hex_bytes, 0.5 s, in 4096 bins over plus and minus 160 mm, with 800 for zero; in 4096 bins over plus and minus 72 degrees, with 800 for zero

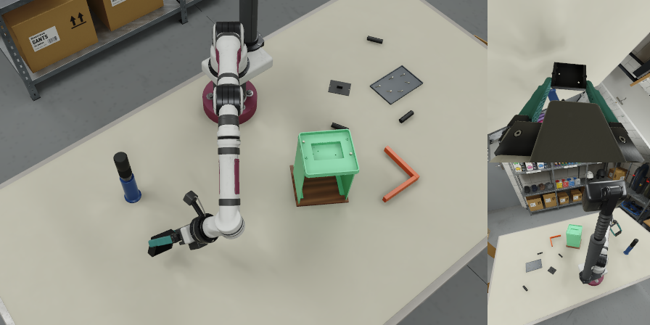R -194 1288 601, -69 70 17, -65 -49 -58, 67. Camera 2135, 0 84 54, 100 0 0

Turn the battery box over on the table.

7F37FF7D07EC831BB2492
